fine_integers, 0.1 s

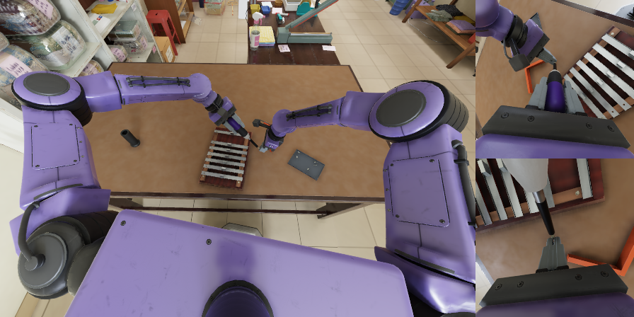R 530 -28 48, 1 26 -97, 100 -5 0, 2. L 537 92 168, -2 -63 -78, -51 67 -53, 31. Base. Camera 115 12 688, 47 9 -88, 19 -98 0
53014,-2809,4807,-21382,-20299,-2842,164,53667,9191,16771,7355,-26967,9435,3095,0,0,0

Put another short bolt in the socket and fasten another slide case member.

52996,-2094,5691,-21381,-20302,-2843,0,53643,9211,16866,7349,-26951,9466,2092,-1,0,1
